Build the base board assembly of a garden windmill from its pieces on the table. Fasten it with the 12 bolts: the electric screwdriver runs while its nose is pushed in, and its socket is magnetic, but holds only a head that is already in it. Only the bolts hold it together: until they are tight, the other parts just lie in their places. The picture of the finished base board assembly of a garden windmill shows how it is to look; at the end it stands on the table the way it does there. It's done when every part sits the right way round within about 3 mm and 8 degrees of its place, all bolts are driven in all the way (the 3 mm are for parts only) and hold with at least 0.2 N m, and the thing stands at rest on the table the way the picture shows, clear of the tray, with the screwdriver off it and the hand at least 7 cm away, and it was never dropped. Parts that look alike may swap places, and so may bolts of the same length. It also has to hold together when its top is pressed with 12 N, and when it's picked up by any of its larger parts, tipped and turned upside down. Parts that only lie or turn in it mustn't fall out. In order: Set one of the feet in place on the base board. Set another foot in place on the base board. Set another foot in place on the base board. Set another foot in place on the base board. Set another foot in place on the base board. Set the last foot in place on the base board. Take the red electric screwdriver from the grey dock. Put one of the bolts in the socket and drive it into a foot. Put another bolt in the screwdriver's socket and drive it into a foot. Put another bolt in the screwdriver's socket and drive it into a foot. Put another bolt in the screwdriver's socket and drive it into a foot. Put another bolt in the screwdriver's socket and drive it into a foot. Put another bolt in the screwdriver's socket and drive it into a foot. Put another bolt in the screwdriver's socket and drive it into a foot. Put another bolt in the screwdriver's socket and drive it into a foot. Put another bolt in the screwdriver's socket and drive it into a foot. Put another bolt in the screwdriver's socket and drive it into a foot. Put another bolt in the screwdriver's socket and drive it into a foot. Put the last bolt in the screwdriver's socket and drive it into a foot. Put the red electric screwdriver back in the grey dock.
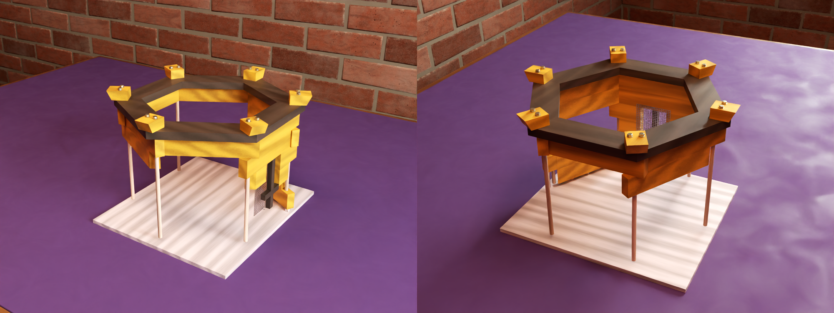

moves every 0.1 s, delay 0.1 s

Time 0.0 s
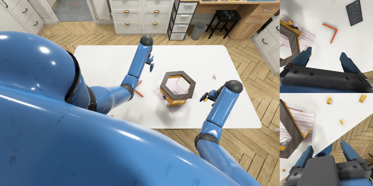C564 R612685320500600500586500449094e569642254 L503672387500600499414500551094e473638317 E530564

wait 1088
B501497506
B502492517
B504485531
B507478544
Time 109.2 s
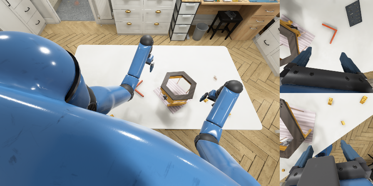C564 R612685320500600500586500449094e570642254 L504672387500600499414500551094e473638317 E530564

B509473556
B510469564
L501500500 B511466569
B512465572
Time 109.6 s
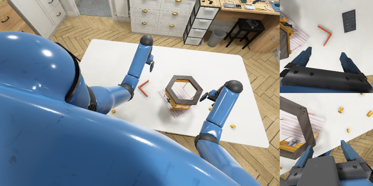C564 R612685320500600500586500449094e569642254 L503672387500600500414500551094e473638317 E530564

B512467572
B511468568
B509471561
B508475552
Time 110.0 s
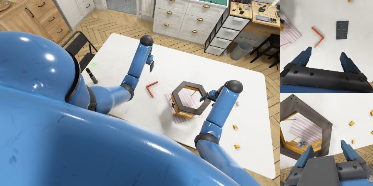C564 R612685320500600500586500449094e569642254 L503672387500600499414500551094e473638317 E530564

B506481540
B504487527
B501494513
hold
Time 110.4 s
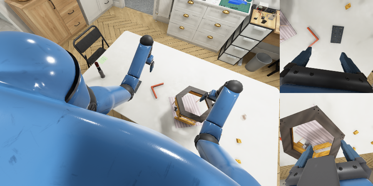C564 R612685320500600500586500449094e569641254 L503672387500600499414500551094e472638317 E530564

hold
hold
hold
hold
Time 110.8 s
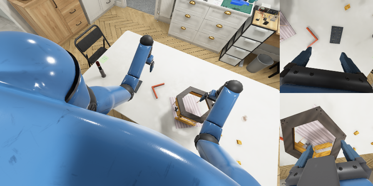C564 R612685320500600500586500449094e570642254 L503672387500600499414500551094e473638317 E530564

hold
hold
hold
hold
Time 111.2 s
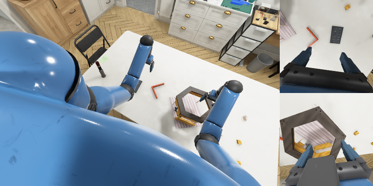C564 R612685320500600500586500449094e569642254 L503672387500600499414500551094e472638317 E530564

hold
hold
hold
hold
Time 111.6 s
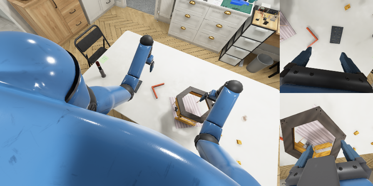C564 R612685320500600500586500449094e570642254 L503672387500600499414500551094e473638317 E530564

hold
hold
hold
hold
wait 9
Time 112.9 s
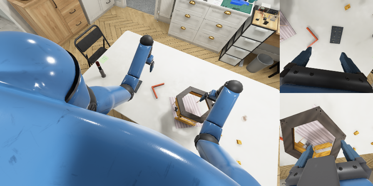C564 R612685320500600500586500449094e569641254 L503672387500600499414500551094e473638317 E530564

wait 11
E499500
E486500
E458500
E426500
E404501
E402501
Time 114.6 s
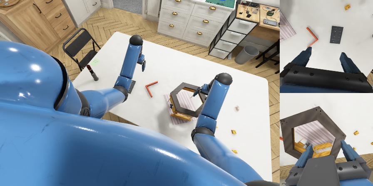C564 R598685336500600500593500462094e566641265 L481672387500600499407500538094e461638313 E522564

E422501
hold
hold
hold
